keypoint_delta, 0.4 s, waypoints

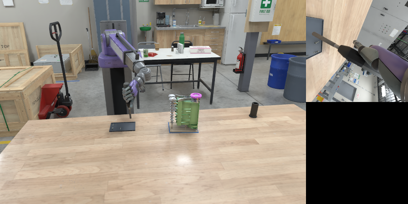R -190 475 1085, -90 33 -28, 32 7 -94, 0, tips 65 96 79, 21 46 90, 5 38 85, -11 35 80, -28 42 75. Base. Camera 659, -1 42 91, 100 1 0

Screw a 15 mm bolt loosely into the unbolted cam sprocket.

R487495482497503529492503527t500500500i500497495m500499494r500499495l500500500 B500500500
